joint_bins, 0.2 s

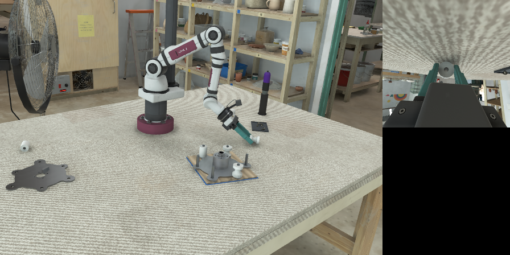R joints -32 52 134 158 68 -19, 369 249 781, 63 47 -62, -59 81 0, 35. Camera 1332 -920 1419, -70 60 -37, 63 77 6

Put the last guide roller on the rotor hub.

132 111 132 129 106 140 83
